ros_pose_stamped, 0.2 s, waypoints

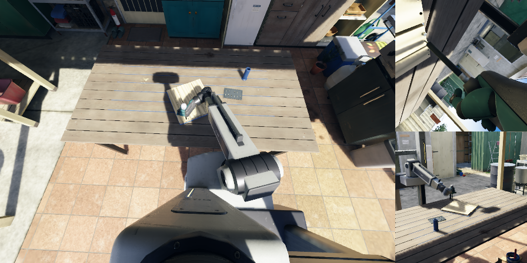R 436 329 144, 4 100 -7, -98 2 -21, 0, tips 35 64 103, 19 32 74, 5 29 74, -8 26 69, -20 27 70. Base. Camera 10 174 884, 36 1 -93, 3 -100 0
pose: {position: {x: 0.4359, y: 0.3293, z: 0.1445}, orientation: {x: -0.561, y: 0.472, z: 0.416, w: 0.538}}
gripper: {position: 0.0000}
thumb: {thumb_x: 0.0355, thumb_y: 0.0641, thumb_z: 0.1027}
index: {index_x: 0.0188, index_y: 0.0318, index_z: 0.0741}
middle: {middle_x: 0.0053, middle_y: 0.0288, middle_z: 0.0735}
ring: {ring_x: -0.0084, ring_y: 0.0259, ring_z: 0.0686}
little: {little_x: -0.0196, little_y: 0.0272, little_z: 0.0703}
base: {forward: 0.0000, left: 0.0000, turn_left: 0.000}

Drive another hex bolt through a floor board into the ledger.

pose: {position: {x: 0.4360, y: 0.3292, z: 0.1445}, orientation: {x: -0.562, y: 0.474, z: 0.415, w: 0.536}}
thumb: {thumb_x: 0.0344, thumb_y: 0.0647, thumb_z: 0.1018}
index: {index_x: 0.0190, index_y: 0.0315, index_z: 0.0728}
middle: {middle_x: 0.0054, middle_y: 0.0288, middle_z: 0.0734}
ring: {ring_x: -0.0090, ring_y: 0.0281, ring_z: 0.0526}
little: {little_x: -0.0169, little_y: 0.0271, little_z: 0.0513}
base: {forward: 0.0000, left: -0.0001, turn_left: 0.000}
